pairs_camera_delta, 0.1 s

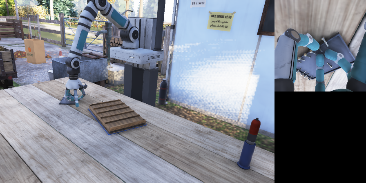R -409 58 1300, -6 94 34, -99 -2 -10, 18, tips 0 -17 133, 112 -36 129, 10 14 133, -10 14 132, -113 -36 129. Base. Camera 1293, 5 -94 -34

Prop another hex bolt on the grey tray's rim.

position x=-2 y=+1 z=-1 rotation rx=+0.0 ry=+0.0 rz=+0.1 grip=+1 thumb thumb_x=+0 thumb_y=+0 thumb_z=+0 index index_x=+0 index_y=+0 index_z=+0 middle middle_x=+0 middle_y=+1 middle_z=+0 ring ring_x=-1 ring_y=+0 ring_z=+0 little little_x=+0 little_y=+0 little_z=+0 | base forward=+0 left=+0 turn_left=+0.0
